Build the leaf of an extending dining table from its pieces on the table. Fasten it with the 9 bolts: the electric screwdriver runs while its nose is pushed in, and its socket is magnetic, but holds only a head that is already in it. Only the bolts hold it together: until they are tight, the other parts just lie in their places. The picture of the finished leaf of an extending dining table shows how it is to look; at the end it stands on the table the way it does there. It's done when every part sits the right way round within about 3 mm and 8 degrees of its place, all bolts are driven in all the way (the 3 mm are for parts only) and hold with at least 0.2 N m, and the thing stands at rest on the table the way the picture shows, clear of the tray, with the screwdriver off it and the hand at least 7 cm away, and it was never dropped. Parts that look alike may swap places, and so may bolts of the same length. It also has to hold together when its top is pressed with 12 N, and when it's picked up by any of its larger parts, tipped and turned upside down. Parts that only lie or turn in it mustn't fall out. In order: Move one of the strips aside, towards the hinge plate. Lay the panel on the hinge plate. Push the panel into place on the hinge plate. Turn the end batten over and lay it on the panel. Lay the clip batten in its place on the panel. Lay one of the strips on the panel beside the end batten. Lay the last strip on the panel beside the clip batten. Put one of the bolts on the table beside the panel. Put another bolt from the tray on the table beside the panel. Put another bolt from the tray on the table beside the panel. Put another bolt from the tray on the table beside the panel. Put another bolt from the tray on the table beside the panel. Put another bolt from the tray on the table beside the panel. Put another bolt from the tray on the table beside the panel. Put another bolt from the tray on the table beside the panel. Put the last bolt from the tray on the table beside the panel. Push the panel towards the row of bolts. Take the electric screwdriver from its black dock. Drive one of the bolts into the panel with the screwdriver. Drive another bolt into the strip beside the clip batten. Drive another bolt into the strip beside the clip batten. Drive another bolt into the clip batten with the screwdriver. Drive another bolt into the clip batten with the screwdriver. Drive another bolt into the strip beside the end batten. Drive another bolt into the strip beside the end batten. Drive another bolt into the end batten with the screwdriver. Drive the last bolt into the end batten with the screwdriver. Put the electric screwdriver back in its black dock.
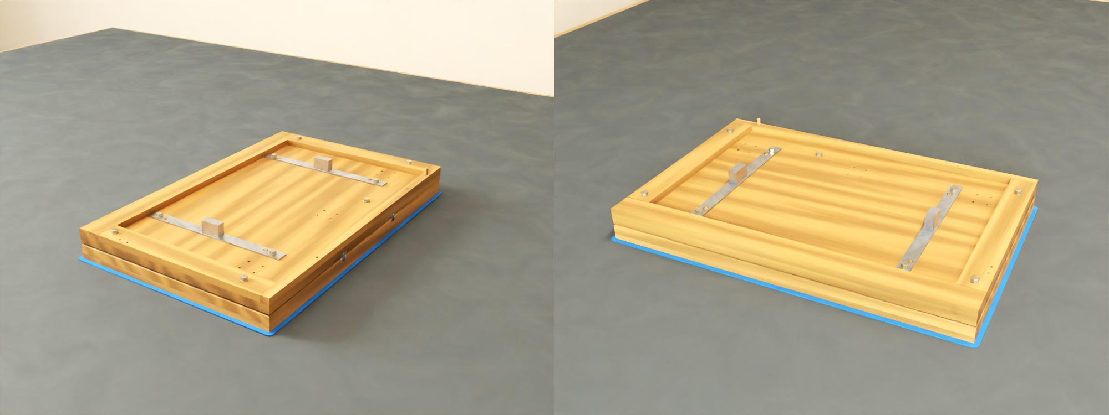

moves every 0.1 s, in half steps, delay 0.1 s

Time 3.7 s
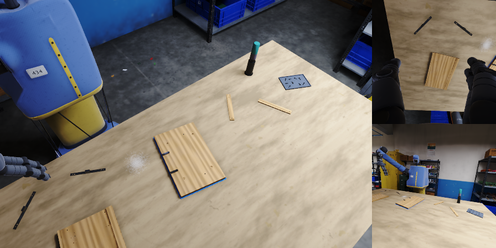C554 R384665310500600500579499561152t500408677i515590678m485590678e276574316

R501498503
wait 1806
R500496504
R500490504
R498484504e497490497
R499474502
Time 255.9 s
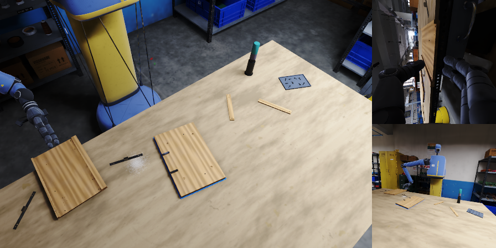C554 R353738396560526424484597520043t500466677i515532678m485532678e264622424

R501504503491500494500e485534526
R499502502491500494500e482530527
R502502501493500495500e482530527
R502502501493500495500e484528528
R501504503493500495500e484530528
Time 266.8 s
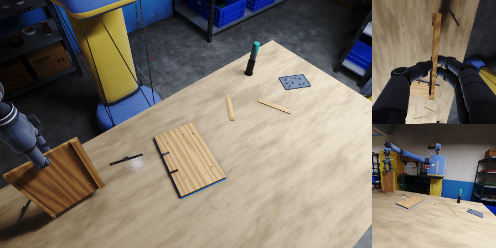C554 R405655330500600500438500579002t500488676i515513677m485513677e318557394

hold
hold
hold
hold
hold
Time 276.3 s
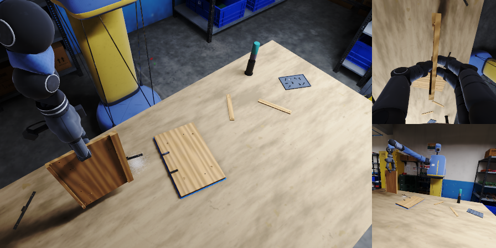C554 R434652335500600501443500582002t500488676i515513677m485513677e342544393

R586490518498506499500
R583492519500506500500
R585492519501506498500
R585496519499504497500e584500506
R584496521498504499500e589484515
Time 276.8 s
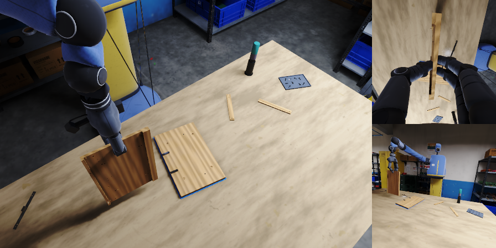C554 R457652339500600501447499585002t500488676i515513677m485513677e362544393

R582490521498504499500
R582492521499506497500
R580500520e586516511
R581502518500504500500
R585500519498506499500
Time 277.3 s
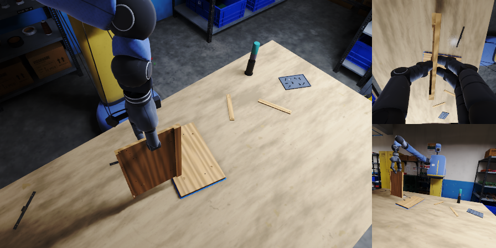C554 R481652343500600501451499587002t500488676i515513677m485513677e387542397

R585502519498506499500
R585502519498504499500
R585500519498504499500
R583502519498506499500
R579504519
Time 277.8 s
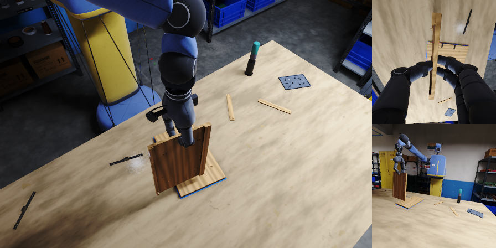C554 R501654347500600500455500589002t500488676i515513677m485513677e405546402

R572502519501504498500
R558502517501504498500
R545500512
R530500510498502499500
R519498508
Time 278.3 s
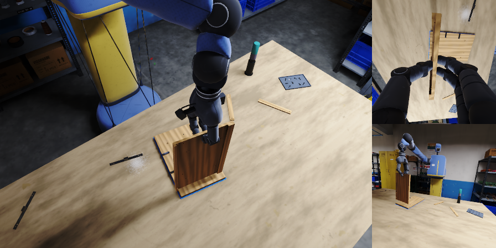C554 R517656350501600501458499591002t500488676i515513677m485513677e424552410

R509496506
hold
hold
hold
hold
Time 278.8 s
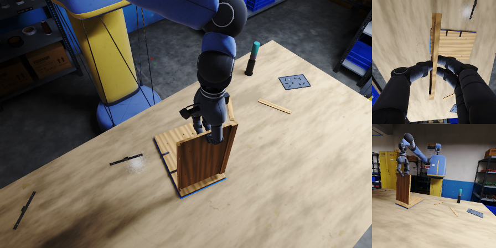C554 R519656350501600500458500591002t500488676i515513677m485513677e427553411

hold
hold
hold
hold
hold
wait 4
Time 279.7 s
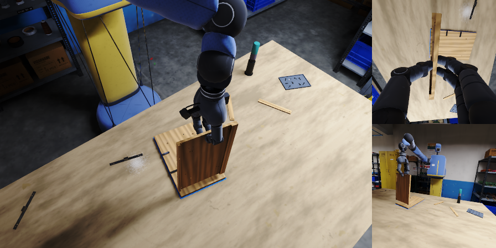C554 R519656350501600500458500591002t500488676i515513678m485513677e427553411

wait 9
Ri500479491
hold
hold
hold
hold
hold
hold
R497498507
R496502509498500499500
R494508510
R492510514496500498500
R493512517
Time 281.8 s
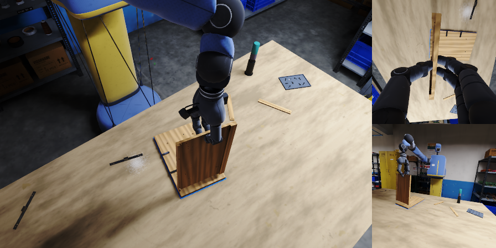C554 R518658351501600499458501591002t500488676i515513678m485513677e423553409

R492510514496500498500
R495508513
R496502509499500497500
hold
hold
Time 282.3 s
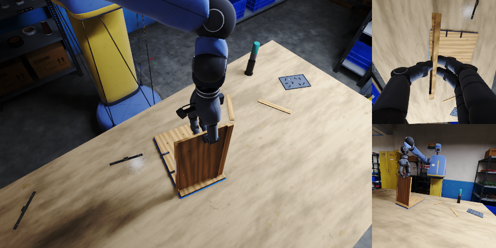C554 R517661353502600497458503591002t500488676i515513678m485513677e419553407

hold
hold
hold
R500498504
R498500504e515506506
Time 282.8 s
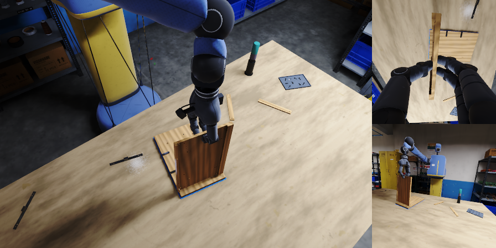C554 R517661353502600497458503591002t500488676i515513678m485513677e419553406

R498502504
R500502504
R498504504
R498504504
R499502502
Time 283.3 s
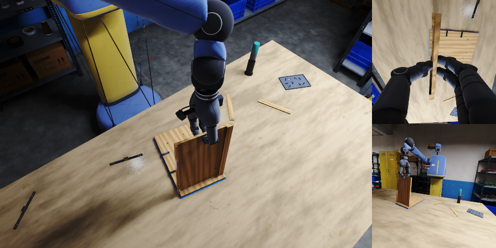C554 R517663353502600497458503591002t500488676i515513678m485513677e419554407

R500494504
hold
hold
hold
hold
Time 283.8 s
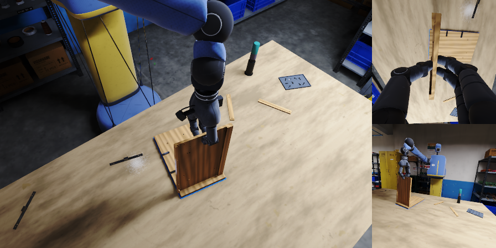C554 R517663353502600497458503591002t500488676i515513678m485513677e419554407

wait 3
R499494508498500499500
R497496512496500498500
R493496517494500498500i500479490
R488498523493500497500
R484502534489500495500
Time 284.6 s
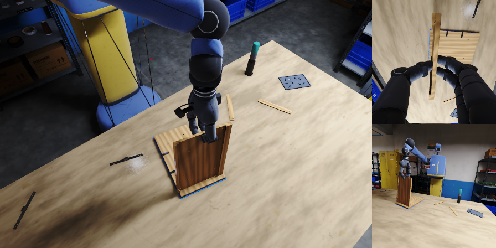C554 R515663356503600494458507590002t500488676i515513678m485513677e414552404

R479506547485500494500
R475510557482500491500
R472514564480500490500
R470518570479500489500
R470522574477500488500e456498486
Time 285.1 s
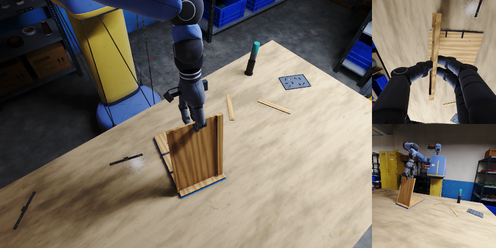C554 R509666368510597479459523588002t500489675i515513678m485513677e400549399

R470526574477500488500t500524487
R471530572479500489500
R471534570480500490500
R472538569480498492500e506512496
R471540566480498492500
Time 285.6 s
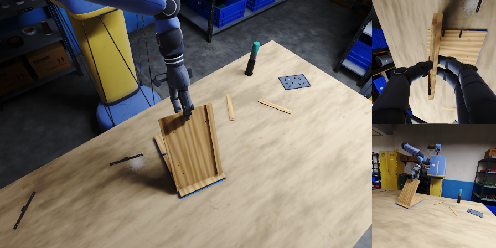C554 R502674385519589459463545581002t500489675i515513678m485513677e391549397

R474540563480500492500i500478490
R473548562481500492500
R476548559483500493500e542530508
R476552553485500494500m500478490
R480558550487500495500t500516492i500485494m500485494
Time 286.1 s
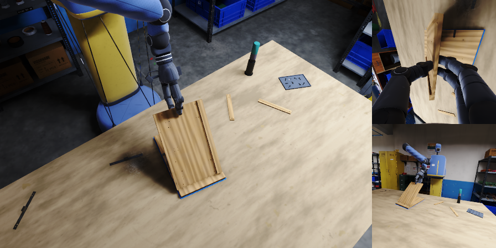C554 R495687400526579445467561572002t500489675i515514678m485513678e399554398

R481560546489500495500t500504499i500496499m500496499
R483564541493500497500t500499501i500501500m500501500e548550509
R483564536t500497500i500502499m500502499
R483566532t500499500i500499499m500498499
R484568528499500502500t500499500i500499499m500499499
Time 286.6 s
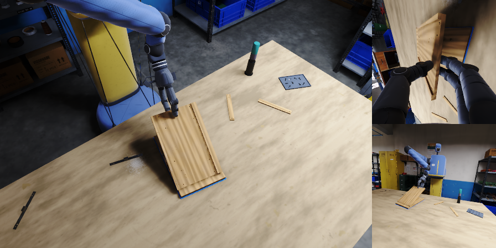C554 R491703410528574440469567568008t500487676i515517679m485517679e411565400

R488566523t500494500i500503499m500503499e524558505
R494564521t500489500i500506499m500506499
R495560517i500505499
R495552513t500492500i500506499m500507499
R494548510t500495501i500506499m500506499e490558494
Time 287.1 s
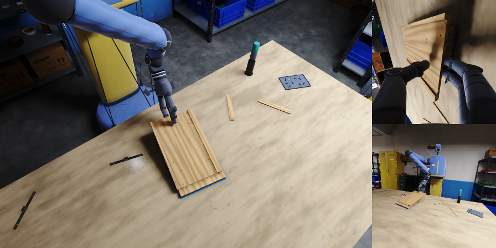C554 R488723415528574439468567567026t500476676i515524678m485524678e418582402

R497540507m500505500e482558491
R496534509t500498501i500504500m500504500e477556488
R499522508i500501500
R495522511t500502500
R497516514t500506498i500496499m500495499
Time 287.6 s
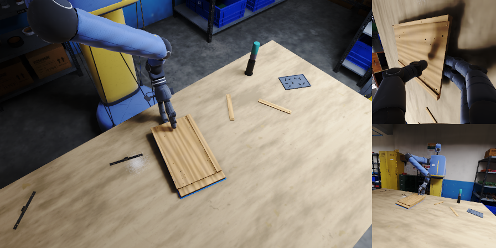C554 R487732416528575439468567567035t500473677i515530678m485531678e416594401

R496506516t500511496i500492498m500491498
R493502517t500512496i500490498m500489498
R492498520t500494502i500498501m500498501
R488494523m500502502
R489490526i500503502
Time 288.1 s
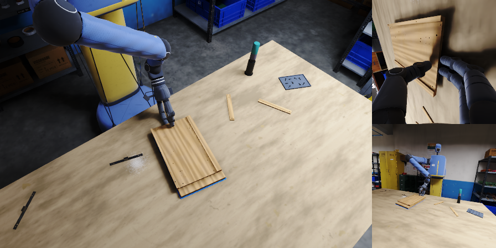C554 R486733420528574439468567567021t500480675i515524677m485524677e417596401

R489488528t500495501
R489486526i500501500m500501500
R492488519
R497490514
hold
